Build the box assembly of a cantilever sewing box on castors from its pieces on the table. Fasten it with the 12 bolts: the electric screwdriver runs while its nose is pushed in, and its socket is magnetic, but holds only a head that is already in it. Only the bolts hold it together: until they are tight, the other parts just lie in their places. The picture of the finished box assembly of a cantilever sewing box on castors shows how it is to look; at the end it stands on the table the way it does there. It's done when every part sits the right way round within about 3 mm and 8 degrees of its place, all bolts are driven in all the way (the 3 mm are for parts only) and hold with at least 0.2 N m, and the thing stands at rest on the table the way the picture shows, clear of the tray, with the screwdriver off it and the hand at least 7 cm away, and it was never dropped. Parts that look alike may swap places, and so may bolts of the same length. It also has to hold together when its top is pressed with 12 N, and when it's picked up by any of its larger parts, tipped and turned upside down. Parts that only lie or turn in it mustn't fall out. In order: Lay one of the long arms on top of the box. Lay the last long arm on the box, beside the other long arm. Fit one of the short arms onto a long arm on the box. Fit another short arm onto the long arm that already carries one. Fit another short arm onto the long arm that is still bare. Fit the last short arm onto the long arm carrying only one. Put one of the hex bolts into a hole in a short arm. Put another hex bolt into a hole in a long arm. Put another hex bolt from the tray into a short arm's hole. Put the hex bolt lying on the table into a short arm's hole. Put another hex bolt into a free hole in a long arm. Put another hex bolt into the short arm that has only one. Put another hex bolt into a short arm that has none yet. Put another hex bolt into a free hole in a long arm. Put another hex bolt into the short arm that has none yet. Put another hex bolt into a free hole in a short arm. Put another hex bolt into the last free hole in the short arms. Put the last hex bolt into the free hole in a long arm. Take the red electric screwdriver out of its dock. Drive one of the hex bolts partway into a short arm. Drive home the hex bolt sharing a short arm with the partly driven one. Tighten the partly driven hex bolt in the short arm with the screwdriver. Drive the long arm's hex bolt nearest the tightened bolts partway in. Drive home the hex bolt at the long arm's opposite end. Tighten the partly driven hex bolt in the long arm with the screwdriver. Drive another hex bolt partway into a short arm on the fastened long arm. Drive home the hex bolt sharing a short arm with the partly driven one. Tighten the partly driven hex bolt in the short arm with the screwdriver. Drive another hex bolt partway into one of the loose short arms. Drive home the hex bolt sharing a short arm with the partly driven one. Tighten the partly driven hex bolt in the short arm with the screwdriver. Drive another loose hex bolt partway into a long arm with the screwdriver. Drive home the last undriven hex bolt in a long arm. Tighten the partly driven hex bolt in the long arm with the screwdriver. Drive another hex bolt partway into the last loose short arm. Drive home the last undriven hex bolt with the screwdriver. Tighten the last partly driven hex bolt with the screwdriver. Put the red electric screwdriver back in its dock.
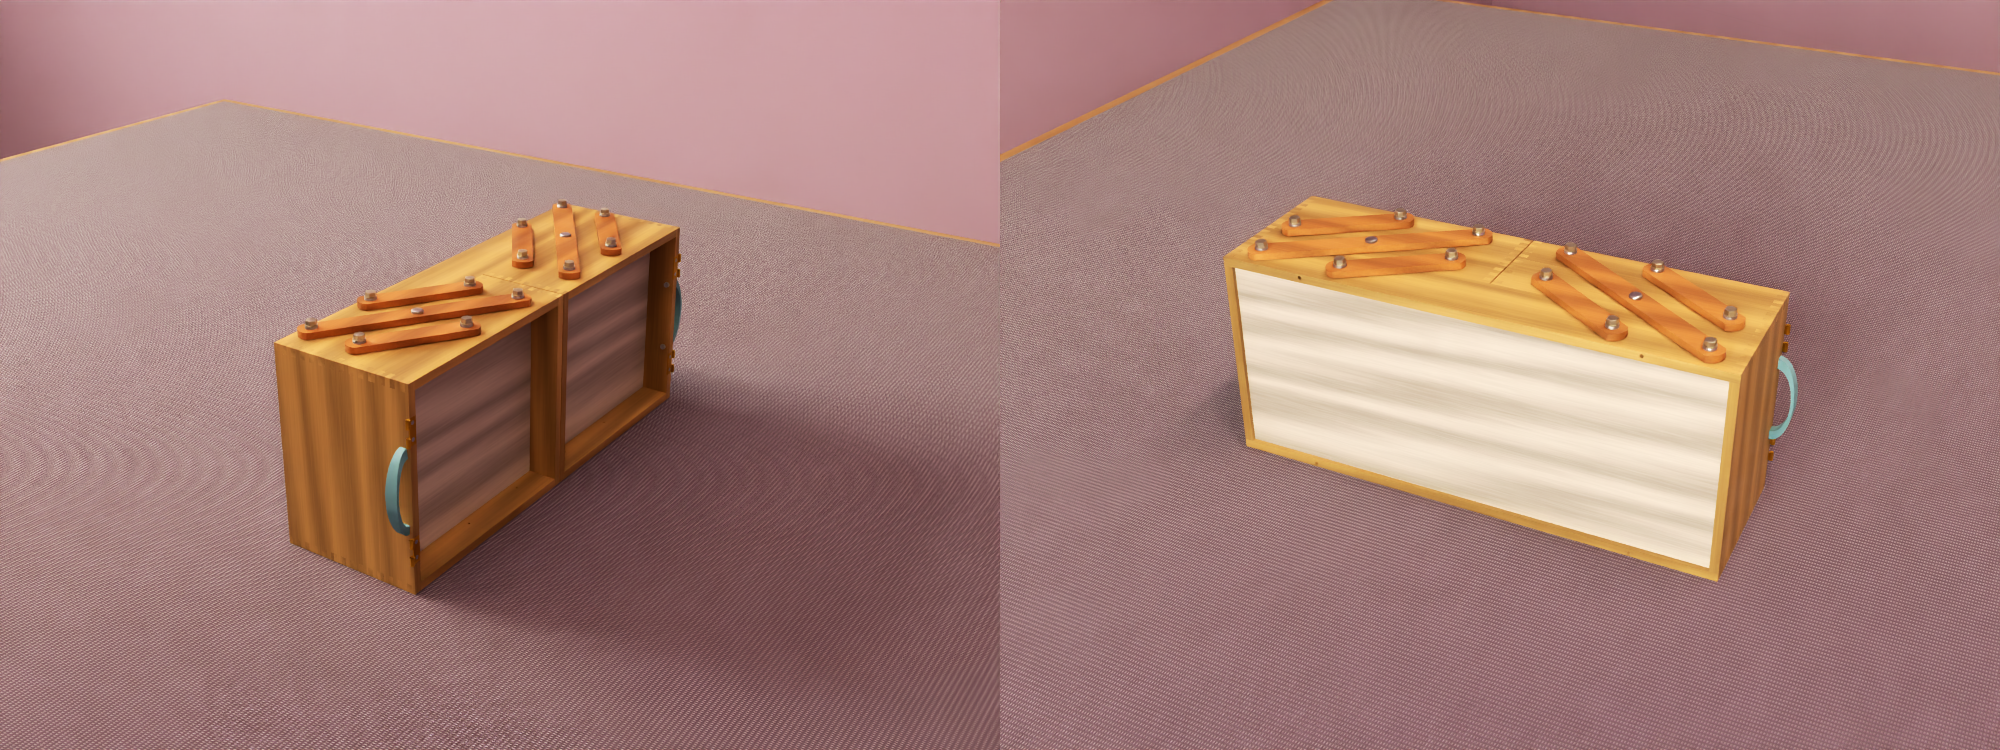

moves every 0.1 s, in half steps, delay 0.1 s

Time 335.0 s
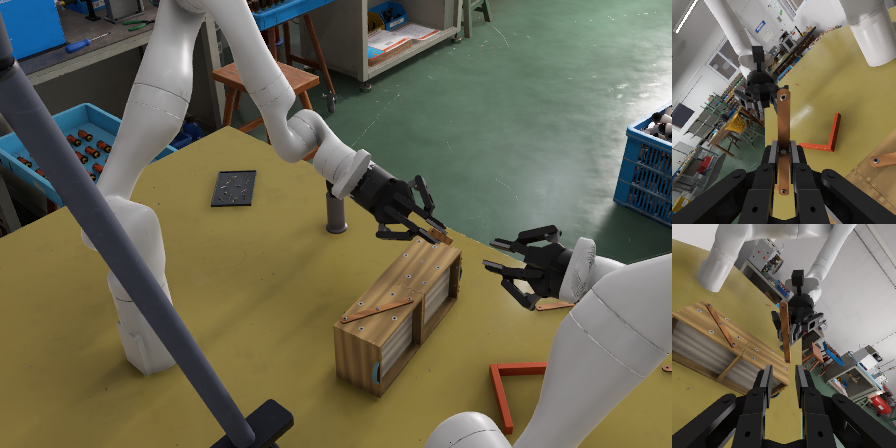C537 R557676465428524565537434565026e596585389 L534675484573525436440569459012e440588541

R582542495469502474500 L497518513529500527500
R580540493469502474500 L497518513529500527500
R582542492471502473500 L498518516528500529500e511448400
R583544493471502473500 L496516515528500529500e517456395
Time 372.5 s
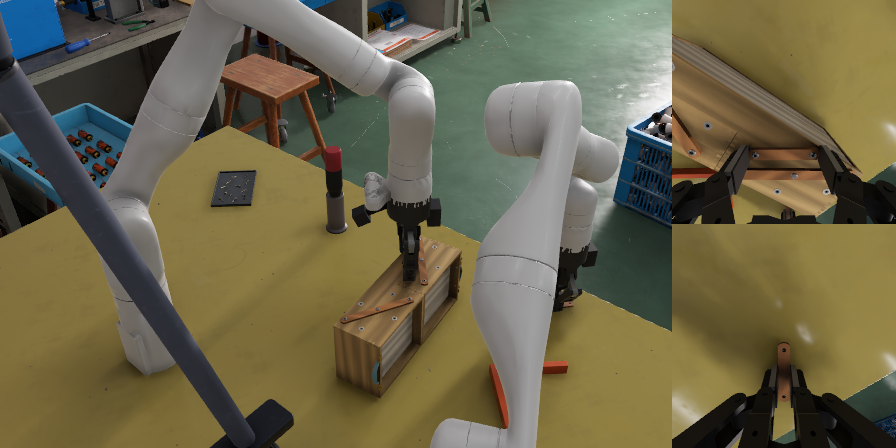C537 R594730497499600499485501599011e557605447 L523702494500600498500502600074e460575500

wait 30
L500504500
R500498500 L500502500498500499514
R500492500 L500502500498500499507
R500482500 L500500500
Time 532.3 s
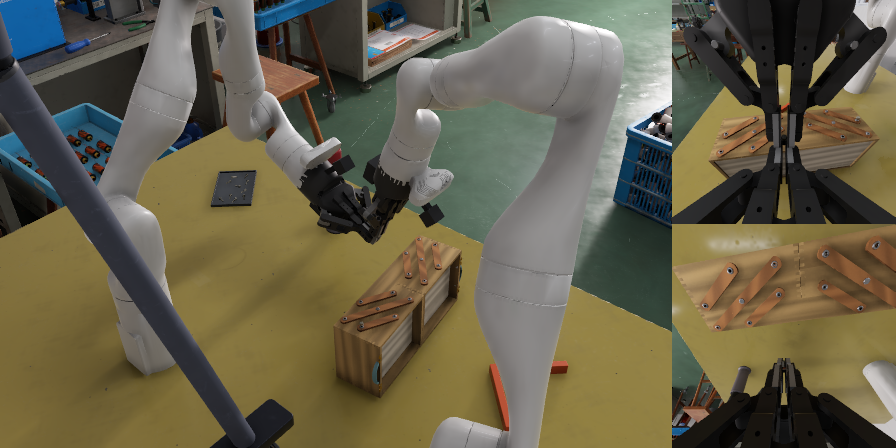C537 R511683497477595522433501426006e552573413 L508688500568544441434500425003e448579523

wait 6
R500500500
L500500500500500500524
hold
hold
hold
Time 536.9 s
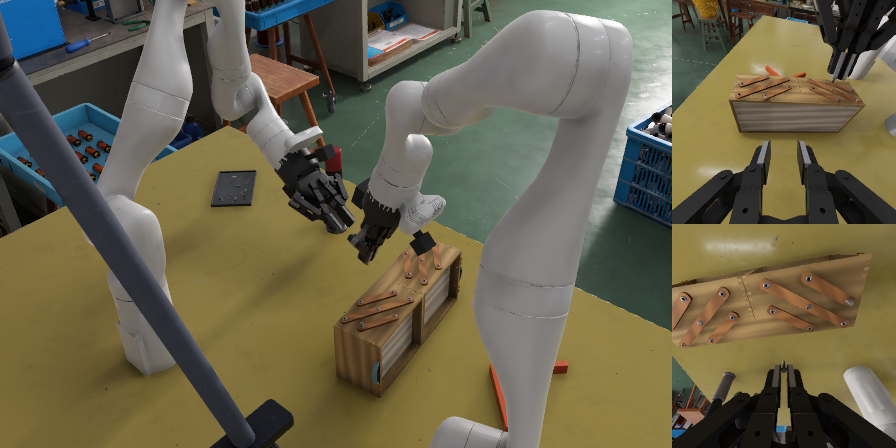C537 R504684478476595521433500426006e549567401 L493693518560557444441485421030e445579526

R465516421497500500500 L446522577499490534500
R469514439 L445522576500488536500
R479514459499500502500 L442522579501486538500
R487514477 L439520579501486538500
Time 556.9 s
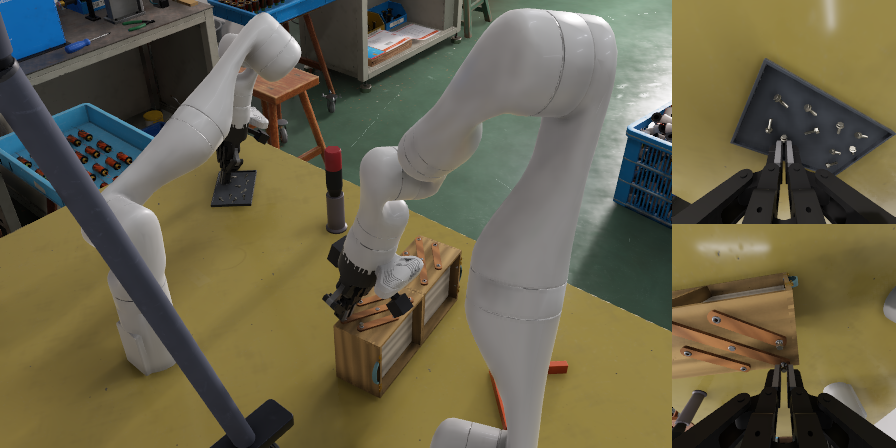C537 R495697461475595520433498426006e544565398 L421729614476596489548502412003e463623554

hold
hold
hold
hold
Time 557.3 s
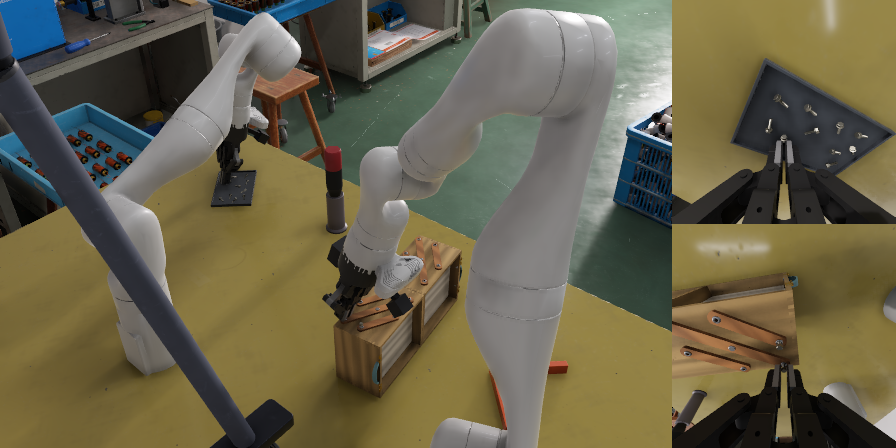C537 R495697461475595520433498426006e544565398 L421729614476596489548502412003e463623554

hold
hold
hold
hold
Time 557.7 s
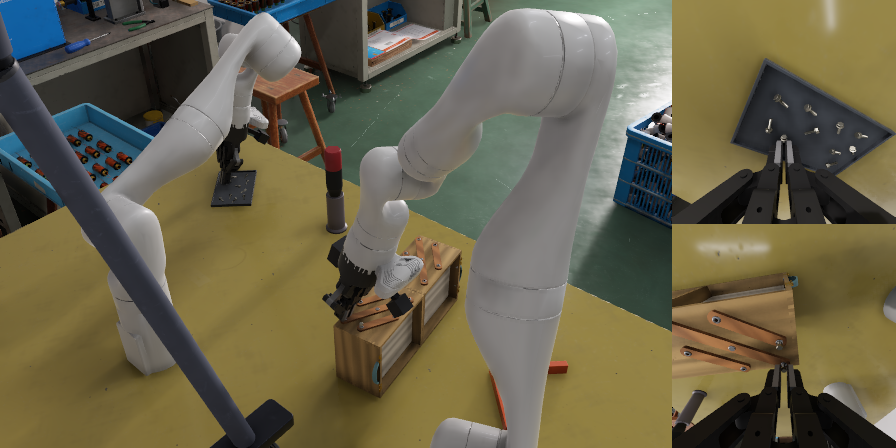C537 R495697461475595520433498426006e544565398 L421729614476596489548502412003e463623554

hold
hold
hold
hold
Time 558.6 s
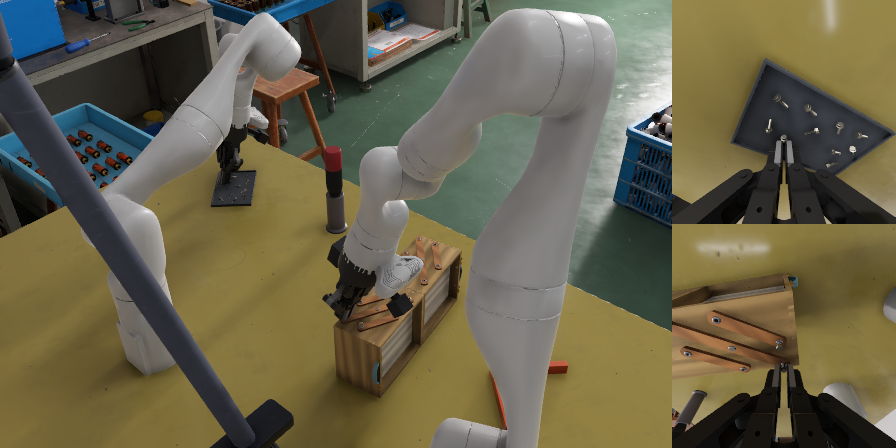C537 R495697461476595520433498426006e543565398 L421729614476596489548502412003e463623554

hold
hold
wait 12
R500500500500500500507
hold
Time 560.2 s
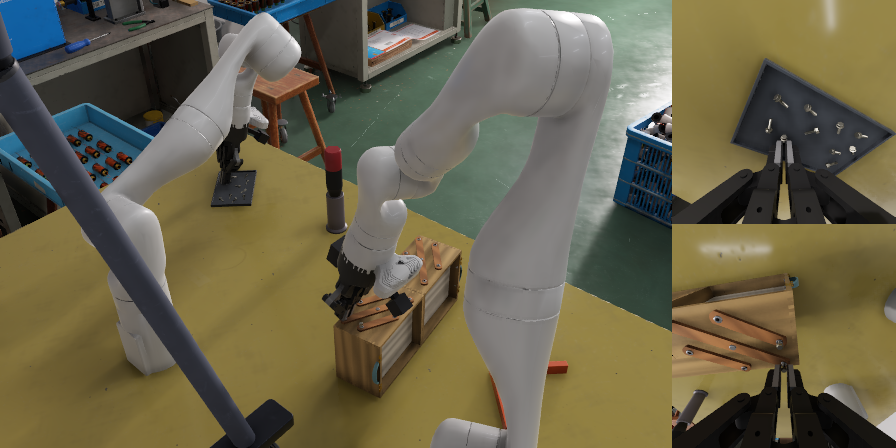C537 R495696461476595521433499426006e543564398 L421729614476596489548502412003e463623554

hold
hold
hold
hold
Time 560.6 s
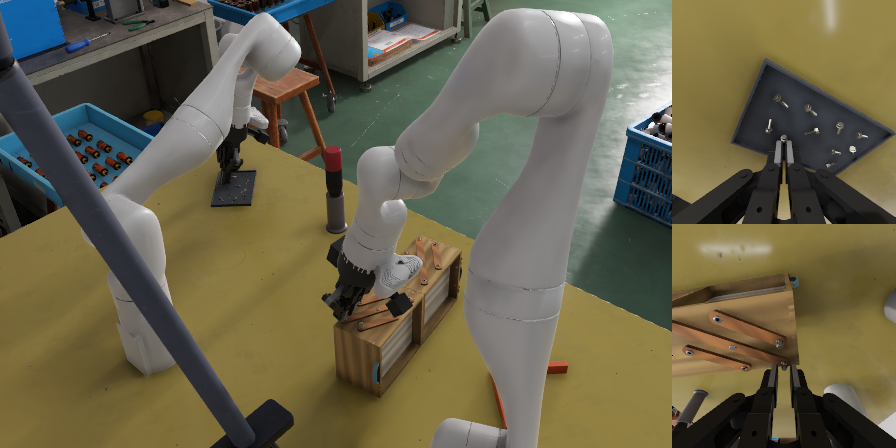C537 R495696461476595521433499426013e543564398 L421729614476596489548502412003e463623554

hold
hold
hold
hold
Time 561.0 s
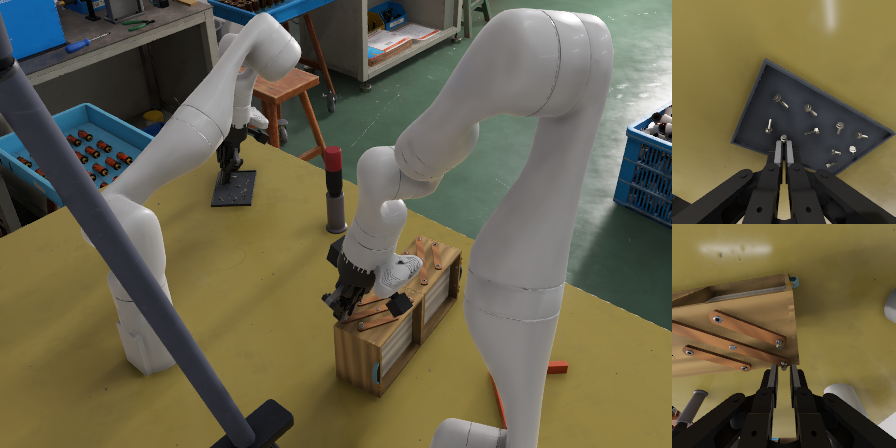C537 R495696461476595521433499426013e543564398 L421729614476596489548502412003e463623554

hold
hold
hold
hold
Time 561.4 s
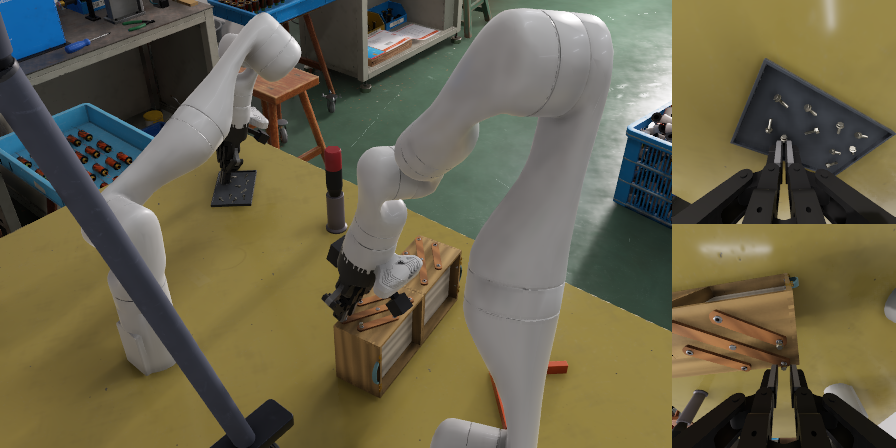C537 R495696461476595521433499426013e543564398 L421729614476596489548502412003e463623554

hold
hold
hold
hold
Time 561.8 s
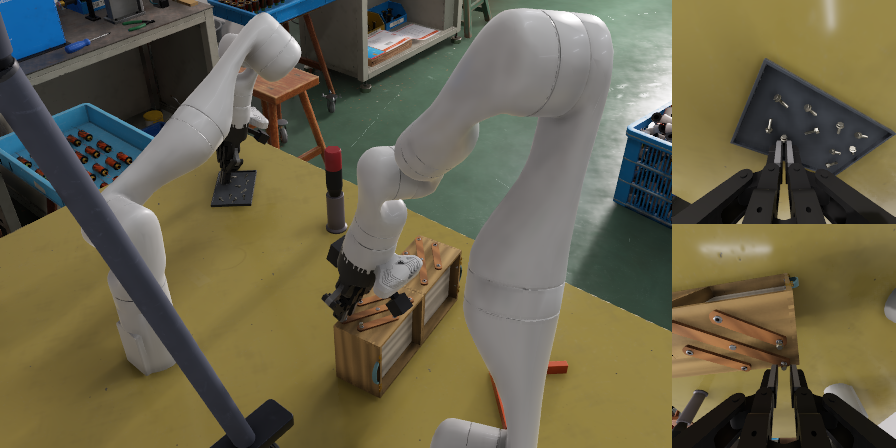C537 R495696461476595521433499426013e543564398 L421729614476596489548502412003e463623554

hold
hold
hold
hold
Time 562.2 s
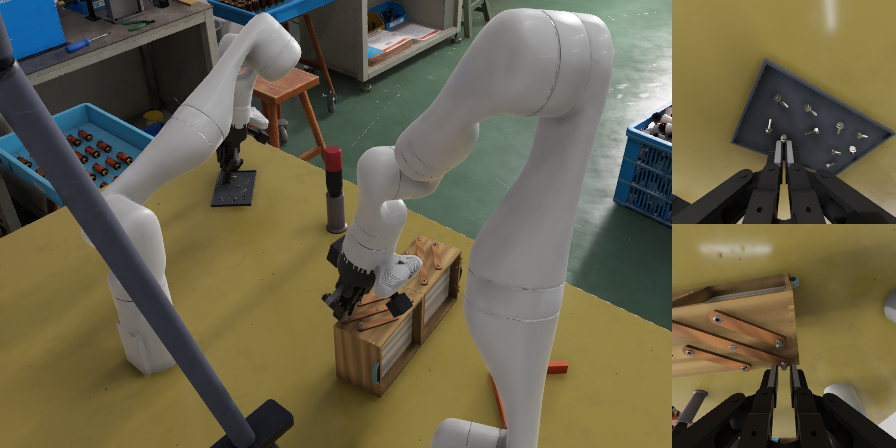C537 R495696461476595521433499426013e543564398 L421729614476596489548502412003e463623554

hold
hold
hold
hold
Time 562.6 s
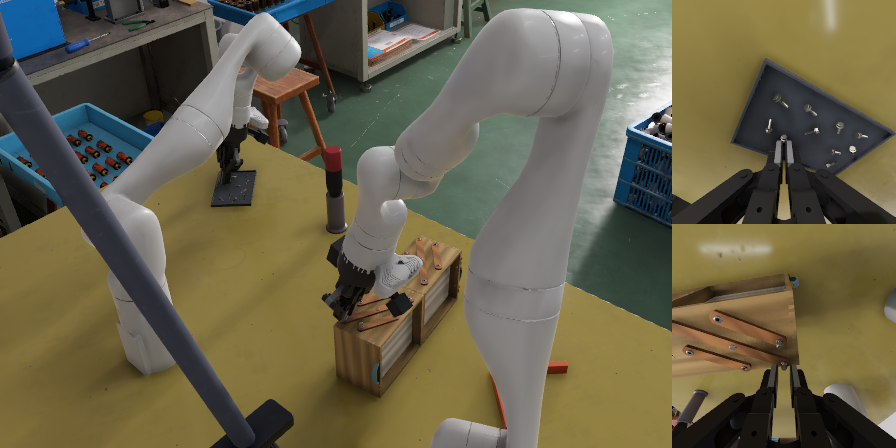C537 R495696461476595521433499426013e543564398 L421729614476596489548502412003e463623554

hold
hold
hold
hold
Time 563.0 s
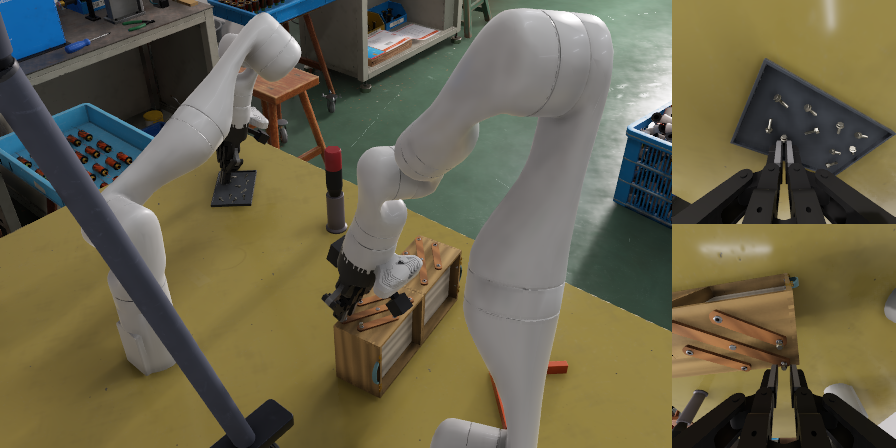C537 R495696461476595521433499426013e543564398 L421729614476596489548502412003e463623554

hold
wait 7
L500500500
R500498500 L500492500
R500490503 L502482497
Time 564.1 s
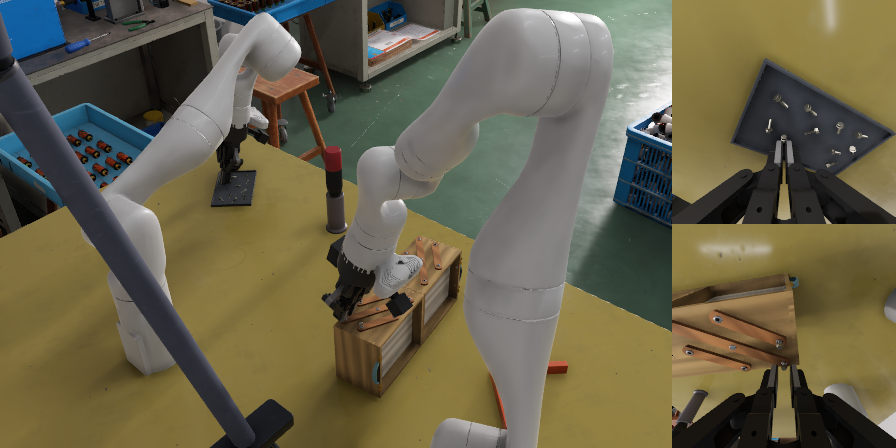C537 R495696461476595521433499426013e543564398 L421729614476596489548502412003e463623554

R504480508 L510466490498504496500
R510470520 L522462474493508492500
R519462537 L537464455490512487500
R529456555 L550472438486516482500
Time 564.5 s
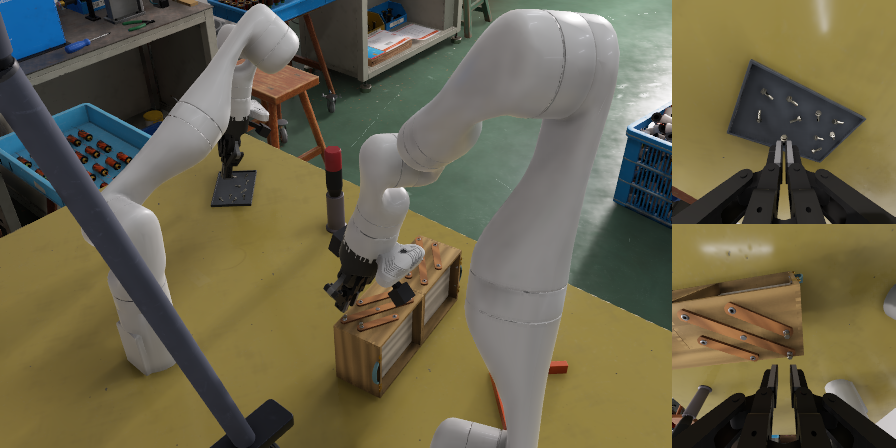C537 R497692463476595521433499426013e543564395 L424723610479597487545497411003e463618552

R533458568500500500500 L557472425484520475500
R537462576500500500507 L560474418482522474500e491450468
R539462580 L563474415483522472500
R539464580501500498500 L567474413483522472500
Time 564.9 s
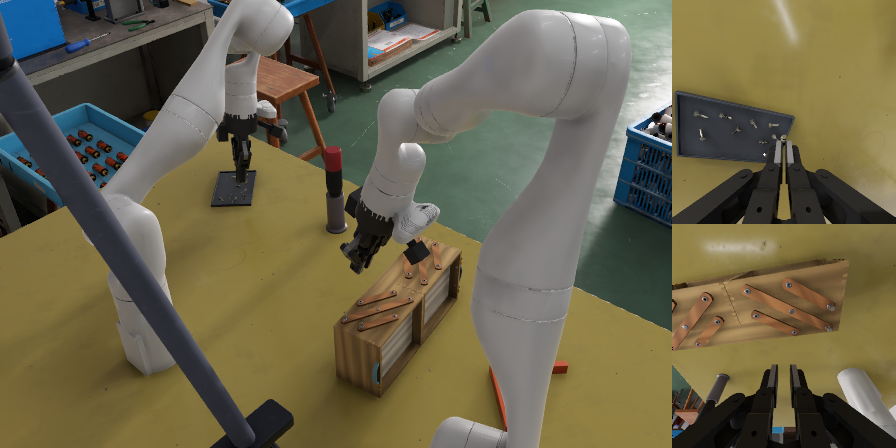C537 R504683478477595521432500426016e547565398 L437717595493597478529481406003e461607546

R535472577 L561474413485522471500
R529484567 L563474415486522469500
R518496552 L559476416486520469500
R507504533 L563476417487520467500
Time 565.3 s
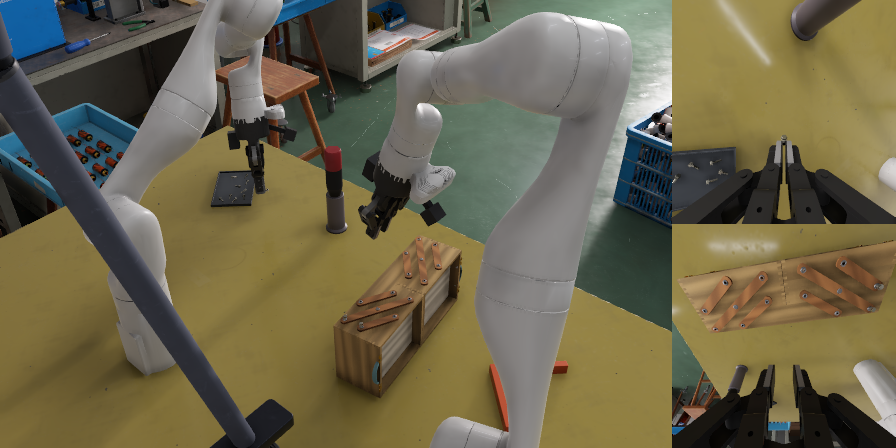C537 R511678493477595521433500426020e551569406 L450712576509594468509467406003e458596538

R499510517 L563478417489520469500
R498508509 L563476420491520468500
L562474422491518468500e485472476
L559476422493518467500
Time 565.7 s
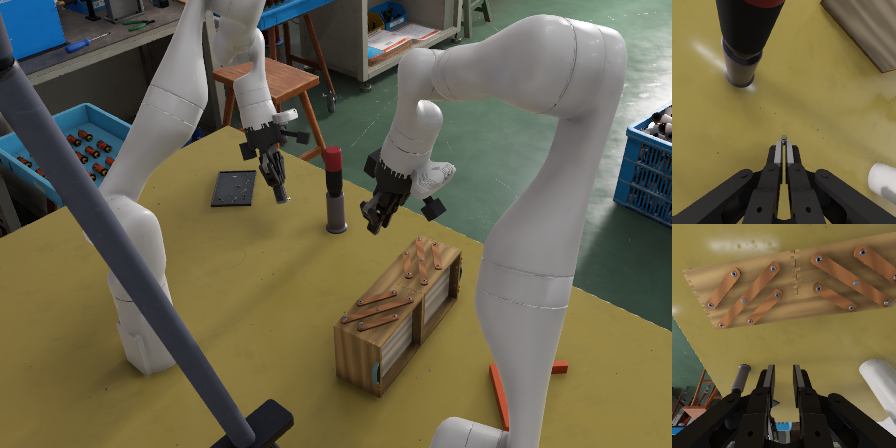C537 R511679496477595521433500426020e551571411 L463707559524588459486461409003e454588533

L561476421493518467500
L562474419495516466500
L562474416497516465500
L560474415498516463500
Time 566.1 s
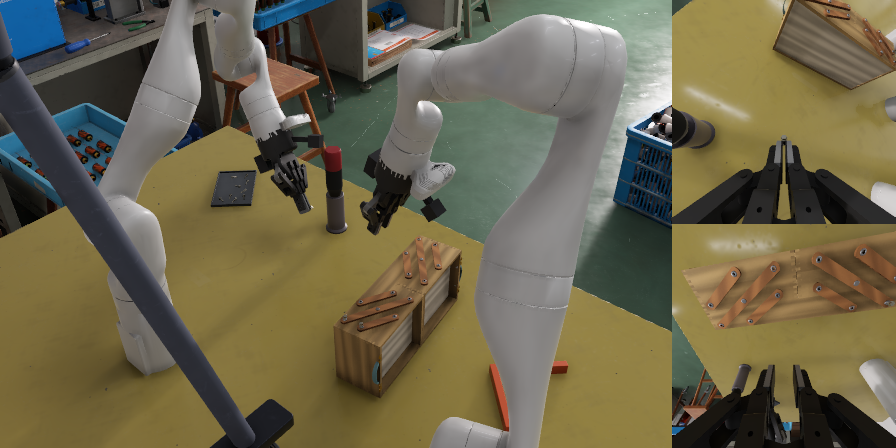C537 R511679496477595522433501426020e551571410 L476702542539579452466464413003e450583528

L559476416498514463500
L559474416498514463500
L560474418501512463500
L562474419501512463500
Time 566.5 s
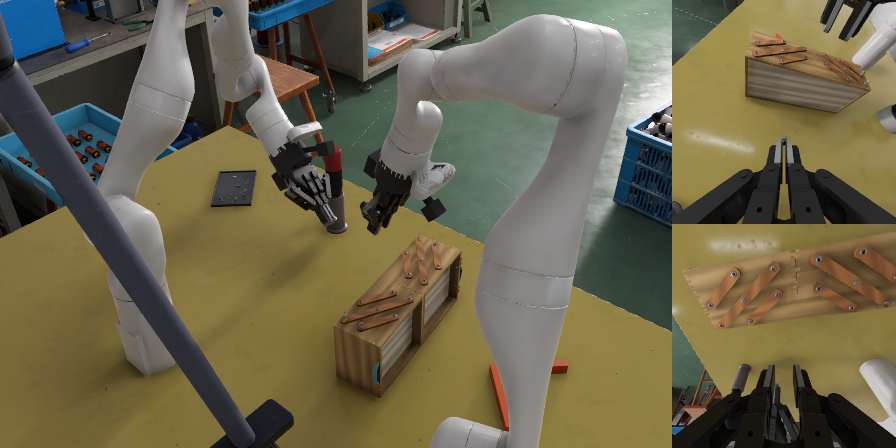C537 R511679496477595522433501426020e551571410 L489697524552566446448474419003e447579525

L565472421502510461500e505498494
L563474425504510462500
L556476430503508467500
L545482441502506471500
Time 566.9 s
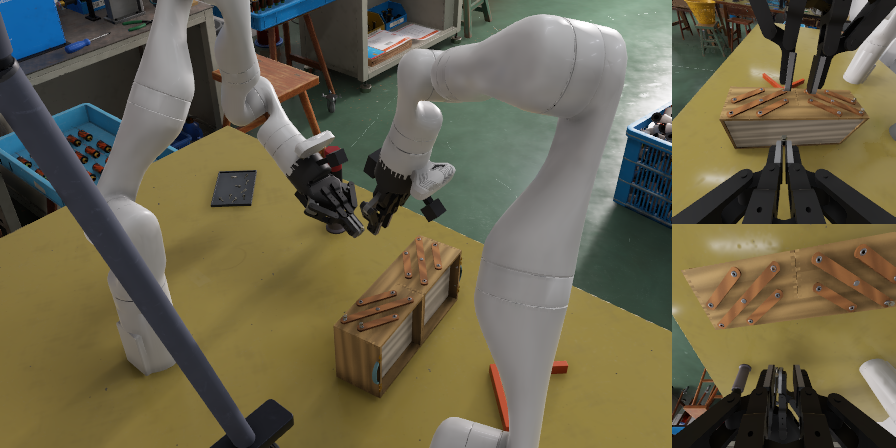C537 R511679496477595522433501426020e551571410 L502691508563552442437492423003e447578523

L530488457500504480500
L518494476501502488500
L507498490
hold
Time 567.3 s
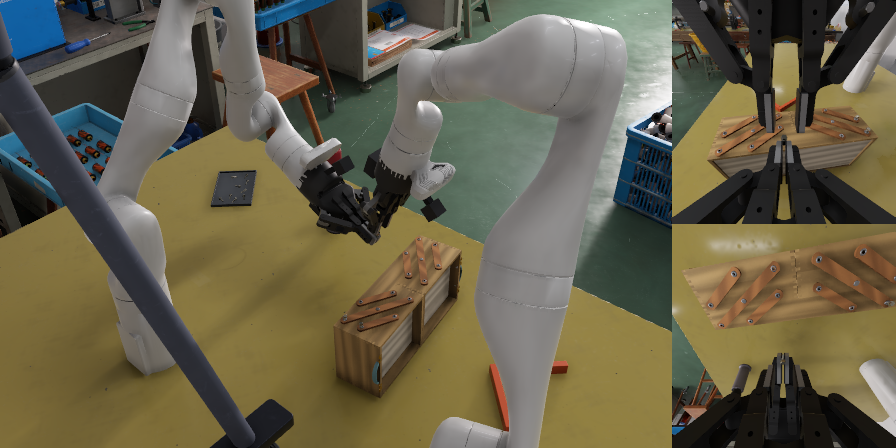C537 R511679496477595522433501426020e551571410 L508688500567544441434500425003e448579523

hold
hold
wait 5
R500502500
R500504500
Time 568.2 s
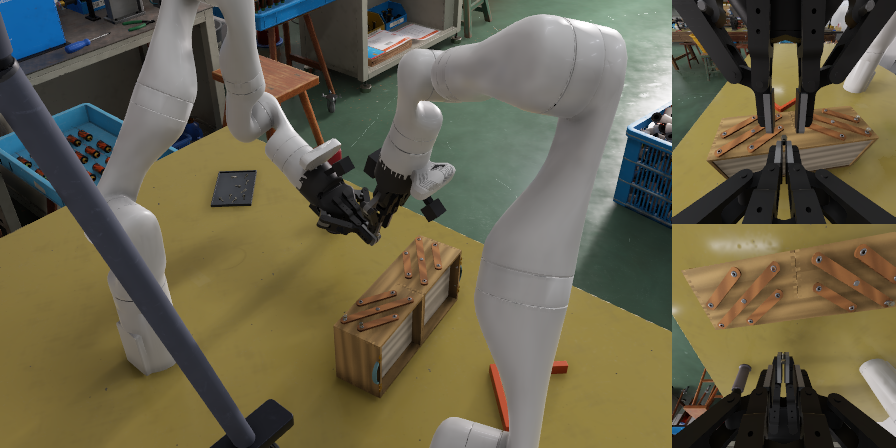C537 R511679496477595522433501426020e551571410 L508689500568544441434500425003e448579523

R499508502500500500492
R499512504
R498516503
R498516503
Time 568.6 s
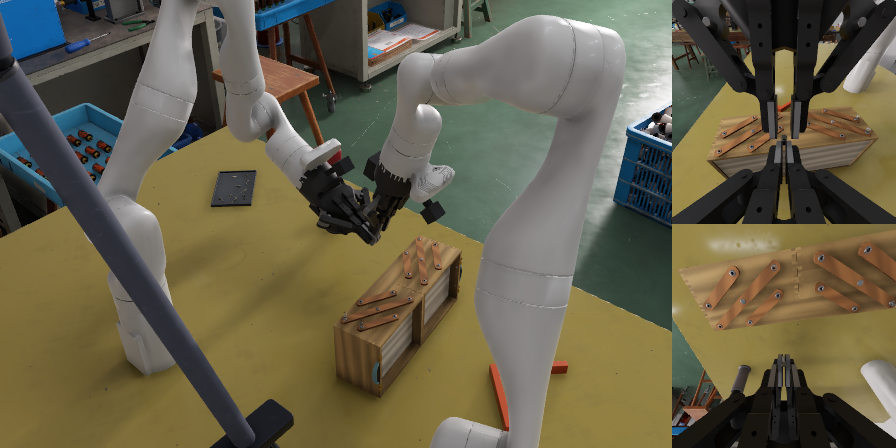C537 R511681497477595522432501426012e551572411 L508689500568544441434500425003e448579523

R496512502
R499506502
hold
R500502500
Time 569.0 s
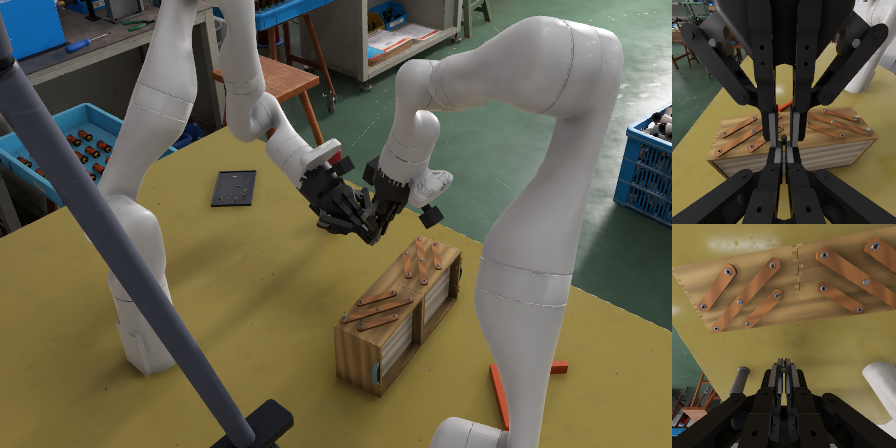C537 R511683497477595522433501426012e551573413 L508689500568544441434500425003e448579523

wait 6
R498500499500500500497
hold
R500500500500500500494
hold
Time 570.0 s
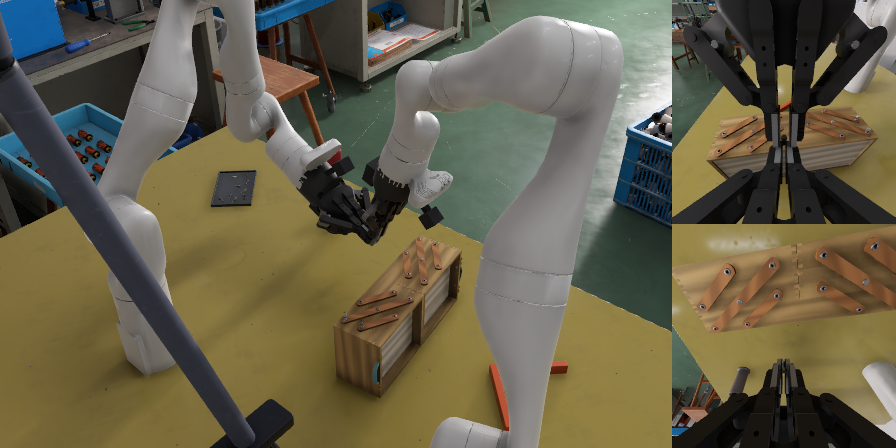C537 R510683497477595522432501426006e551573413 L508689500568544441434500425003e448579523

hold
hold
R500500500500500500497
hold
hold
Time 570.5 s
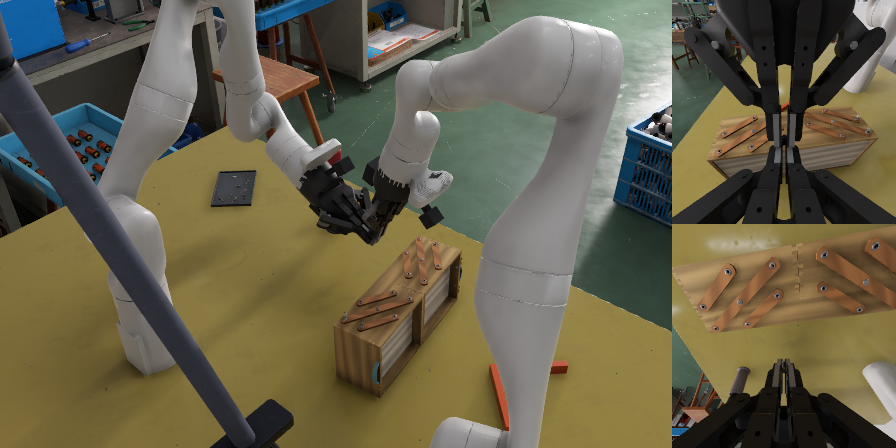C537 R511683497477595522432501426006e551573413 L508689500568544441434500425003e448579523

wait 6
L500500500498500499524
hold
hold
hold
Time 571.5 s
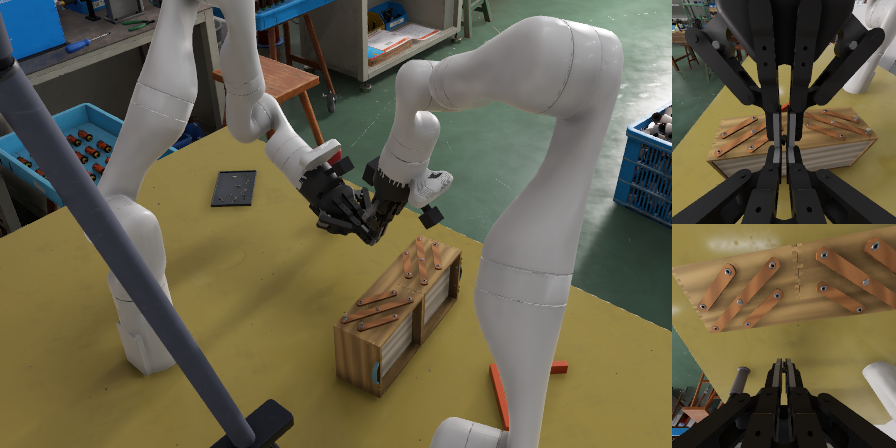C537 R511683497477595522432501426006e551573413 L508689500568543441434500425016e448579524

hold
hold
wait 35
L499500502
R502500497 L494502505
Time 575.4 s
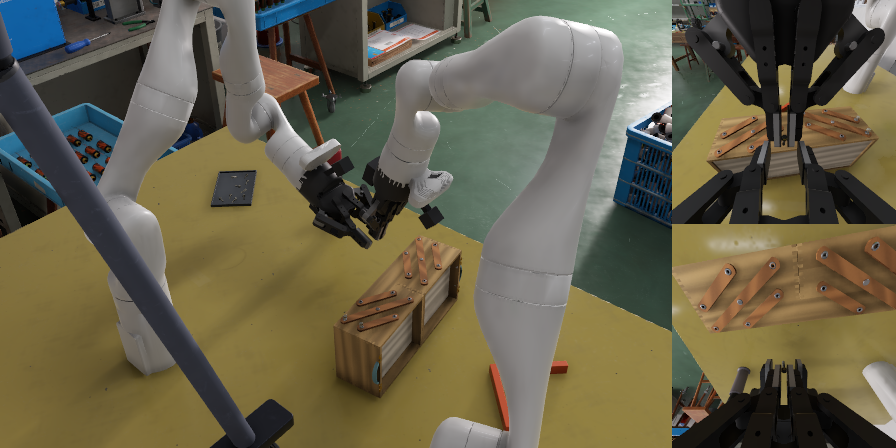C537 R511683497477595522432501426006e551573413 L508689500568543441434500425030e448579524

R503498490 L486504515503500500500
R501498476499500502500 L477504523506502499500
R494500458 L470506535510504497500
R486504442498500503500 L464510548516506495500
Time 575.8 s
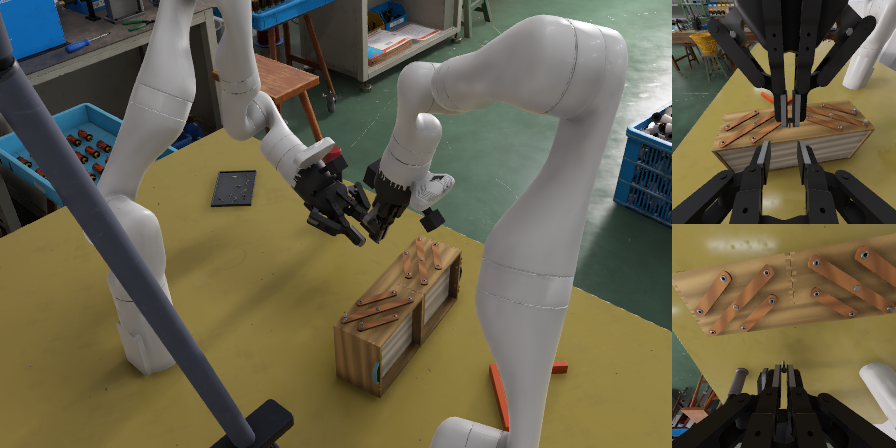C537 R511683493476595521432500426006e552572411 L504689503568545441434503425030e447579525

R475506431495500504500 L460516555523510493500
R470510424495500504500 L458518561529512492500
R470512427495500504500 L461518564532514491500
R474514442495500504500 L461514561532514491500
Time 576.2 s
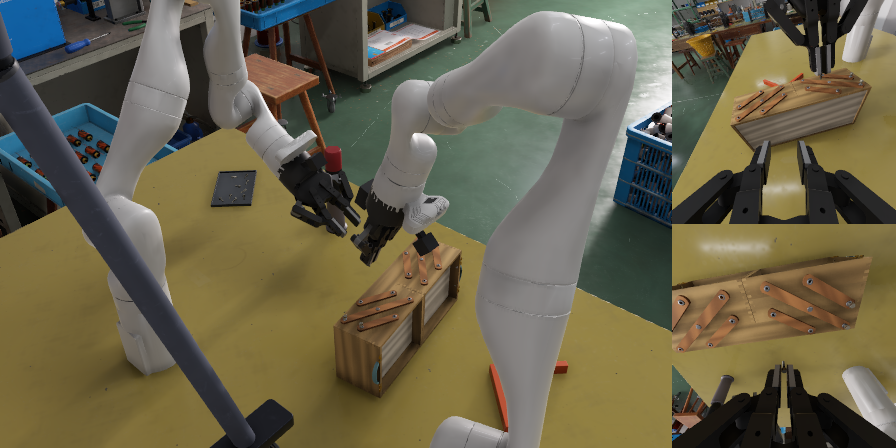C537 R505685479474595519433496426006e550568403 L496692515566551445429519432030e443579528

R482514461 L462514559532514491500
R488516476 L461514561533516493500
R493512490 L462516559533518493500
L462516559532518494500
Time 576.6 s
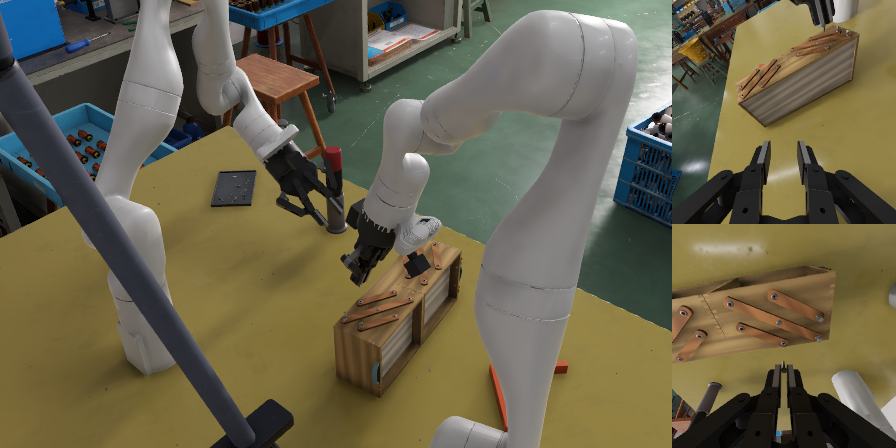C537 R502688471473595517432494426006e549566399 L488695528564559451424538447030e438579530

R498502499 L462514559530518493500
L461514564532518494500
L461514564532518494500
L461516561531520496500e491502508
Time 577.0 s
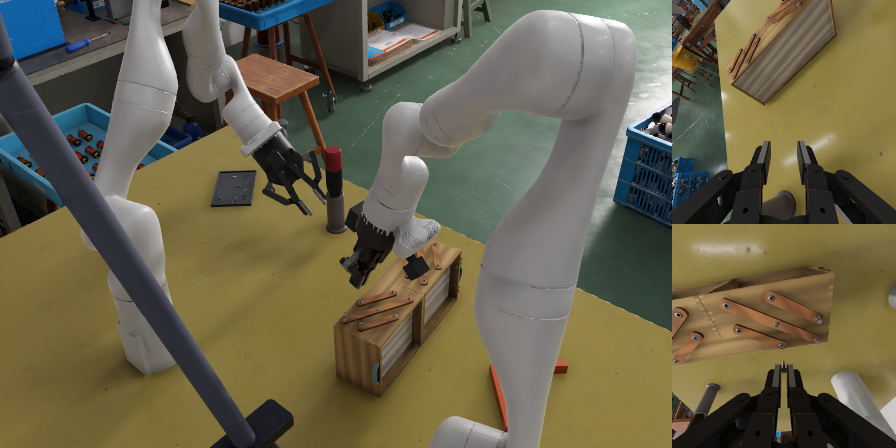C537 R502689471473595517433494426006e549566400 L480698540561567457421552468030e434578531

L460516562531520496500
L462516559530520497500
L462516559530520497500
L461516561530522497500
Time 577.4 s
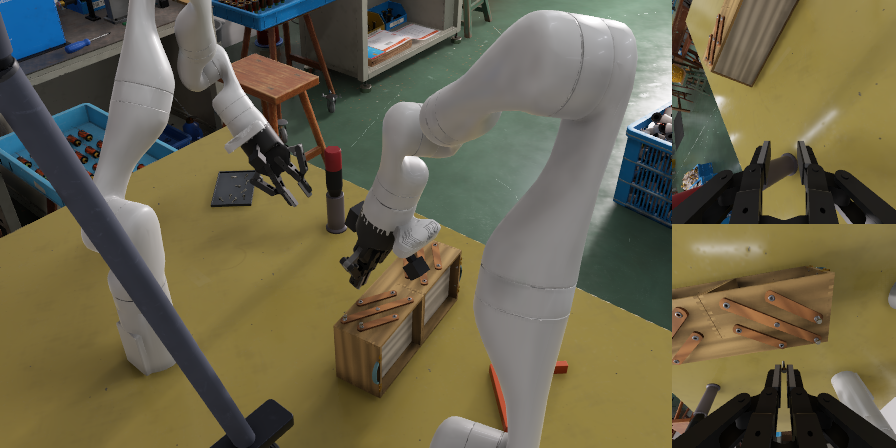C537 R502689471473595517433494426006e549566400 L471701553557574464419559493030e431579534

L460514562530524500500
L460514562530524500500
L460514562530524500500
L458514561527522501500
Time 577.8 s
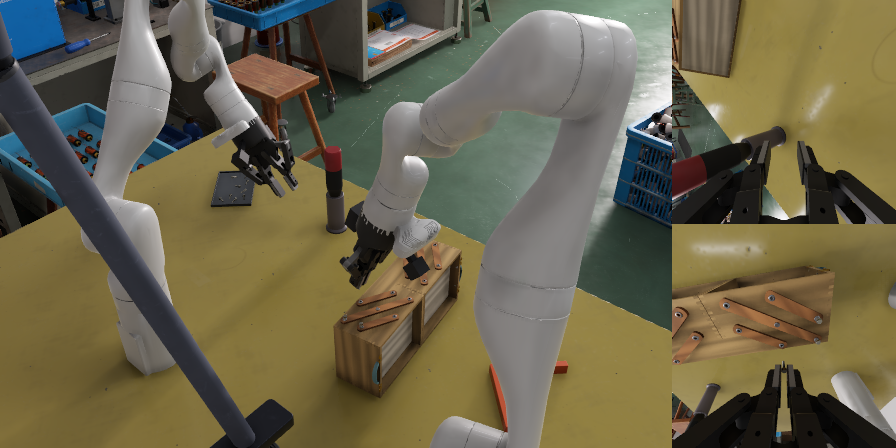C537 R502689471473595517433494426006e549566400 L463705565552580471421558519030e428580536

L462512559527524501500
L461514561528524503500
L459516564528526503500e493510515
L456516564528526503500
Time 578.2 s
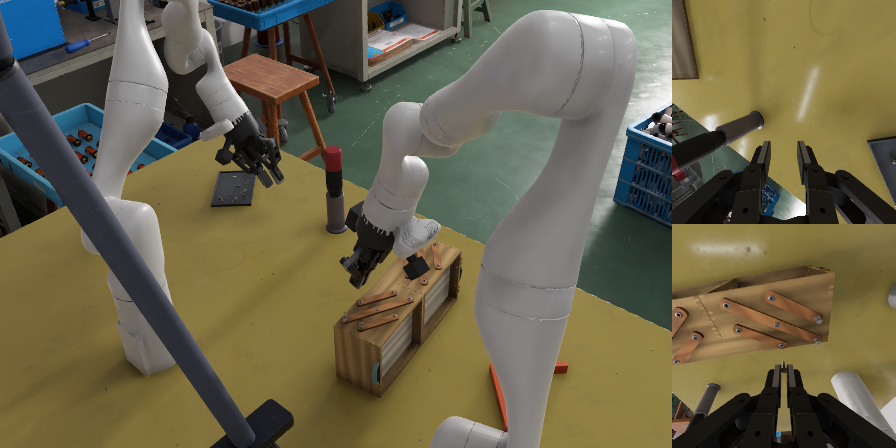C537 R502688471473595517433494426006e549566400 L455707578547586479426551544030e425582539

L455516562526526505500
L462514559526526505500
L462514559524526505500
L460514562524526505500
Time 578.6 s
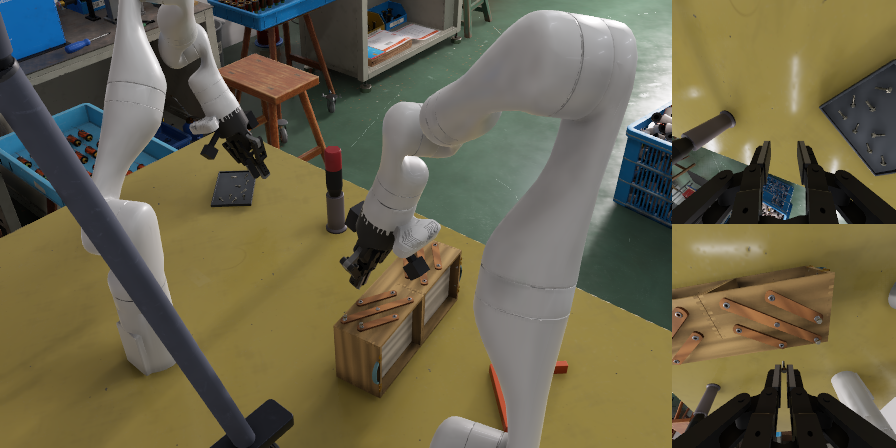C537 R502688471473595517433494426006e549566400 L445711591541590487436538566030e423585543

L460514562525526507500
L463514562524526508500
L464512560524526508500
L463514562523528510500e494518518
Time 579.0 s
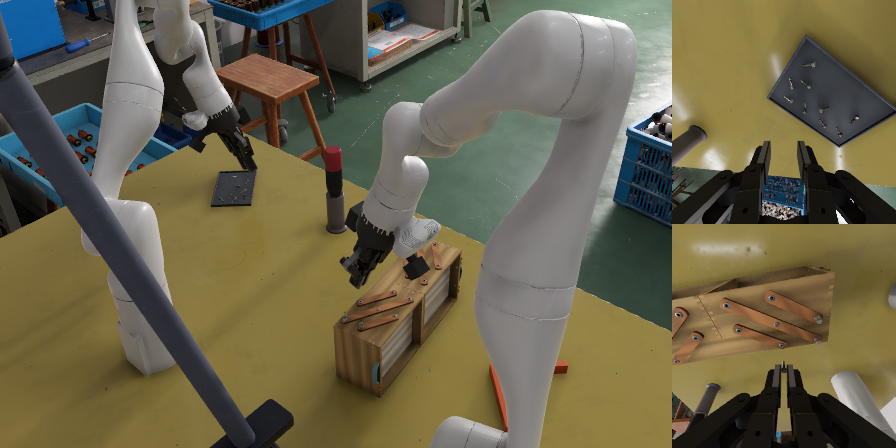C537 R502688471473595517433494426006e549566400 L437714604534594496449523583030e419588547

L462516559521528509500
L466516557521526509500
L468522549517520508500
L483526532511514506500
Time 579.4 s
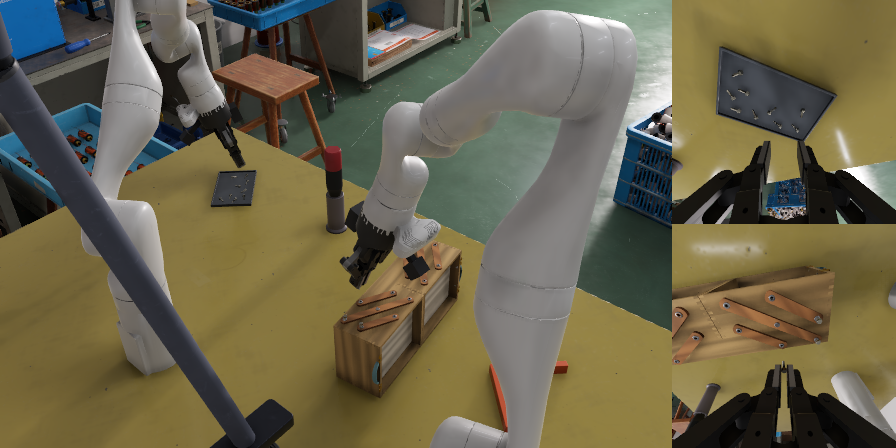C537 R502688471473595517433494426006e549566400 L429717616528596504465507593030e417591551

L488526519508508503500
L494520508
L498514503
hold
